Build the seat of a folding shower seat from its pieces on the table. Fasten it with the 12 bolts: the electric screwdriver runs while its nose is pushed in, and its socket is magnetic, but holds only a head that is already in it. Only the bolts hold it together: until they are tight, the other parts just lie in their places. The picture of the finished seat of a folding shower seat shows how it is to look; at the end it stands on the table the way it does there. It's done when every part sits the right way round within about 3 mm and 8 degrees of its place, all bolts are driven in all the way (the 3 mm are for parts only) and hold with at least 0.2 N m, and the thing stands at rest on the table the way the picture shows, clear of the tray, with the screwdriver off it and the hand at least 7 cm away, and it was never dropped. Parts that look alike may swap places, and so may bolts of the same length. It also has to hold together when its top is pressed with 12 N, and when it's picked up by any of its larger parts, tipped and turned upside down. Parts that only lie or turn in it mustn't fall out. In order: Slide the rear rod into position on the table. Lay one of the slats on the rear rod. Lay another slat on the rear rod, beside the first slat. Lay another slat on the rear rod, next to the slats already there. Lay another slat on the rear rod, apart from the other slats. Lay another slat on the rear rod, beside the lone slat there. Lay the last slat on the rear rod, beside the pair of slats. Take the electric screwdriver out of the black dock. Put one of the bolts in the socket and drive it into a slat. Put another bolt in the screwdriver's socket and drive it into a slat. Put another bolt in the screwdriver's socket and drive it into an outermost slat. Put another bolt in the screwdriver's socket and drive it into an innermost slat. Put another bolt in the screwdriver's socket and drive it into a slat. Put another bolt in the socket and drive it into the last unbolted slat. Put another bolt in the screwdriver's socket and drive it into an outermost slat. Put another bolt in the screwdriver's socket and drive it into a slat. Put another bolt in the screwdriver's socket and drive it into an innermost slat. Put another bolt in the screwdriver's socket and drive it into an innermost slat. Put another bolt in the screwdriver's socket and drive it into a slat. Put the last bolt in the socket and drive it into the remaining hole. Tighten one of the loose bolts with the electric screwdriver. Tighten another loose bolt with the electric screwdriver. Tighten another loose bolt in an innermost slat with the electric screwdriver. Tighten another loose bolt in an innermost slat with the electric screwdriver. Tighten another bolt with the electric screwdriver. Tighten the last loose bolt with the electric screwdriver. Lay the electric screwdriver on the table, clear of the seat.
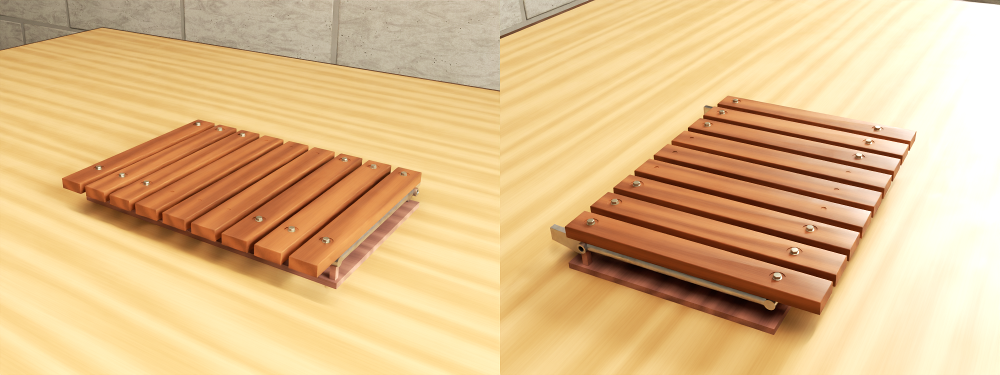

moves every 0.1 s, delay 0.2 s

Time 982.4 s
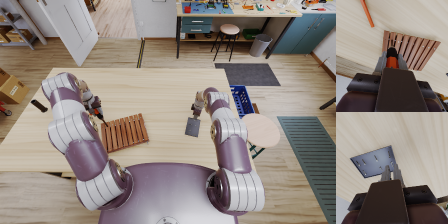C556 R551725388500600500535500594012e549618339 L391688371500600498595500531031e416585326

L501495499
L501493499
L501490499
L501487498
